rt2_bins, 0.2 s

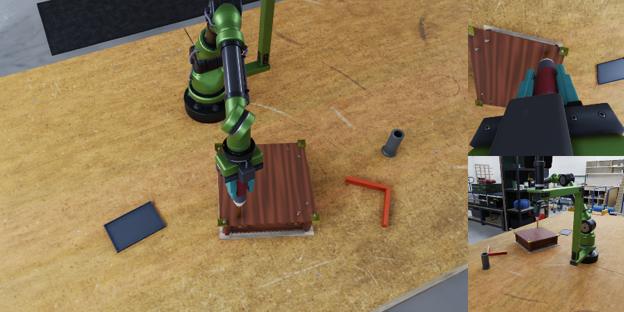R 476 -106 234, 11 0 -99, 3 -100 1, 33. Camera 943 -341 1097, -53 24 -81, 41 91 1

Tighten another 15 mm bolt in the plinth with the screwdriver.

0 128 128 128 128 128 128 188
